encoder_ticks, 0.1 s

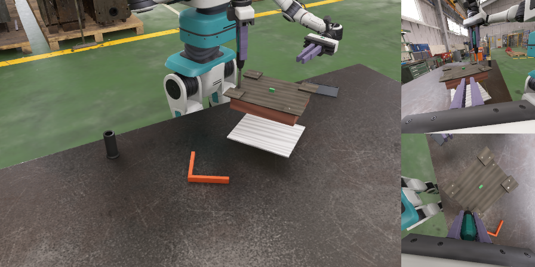R joints 109 59 -92 122 -74 93 11, 377 -224 316, 4 6 -100, 80 -61 0, 27. L joints 26 42 -35 90 -51 65 -85, 448 70 222, -1 -99 -14, -100 1 0, 13. Torso joints 409. Base. Camera 1045 -1125 802, -56 58 -59, 72 69 0
3291,2723,1003,3434,1201,3104,2169,27,2348,2520,1652,3067,1463,2793,1081,13,409,0,0,2048

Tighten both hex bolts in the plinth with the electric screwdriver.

3261,2717,1032,3412,1211,3121,1874,0,2348,2520,1652,3066,1463,2794,1081,13,408,0,0,2048
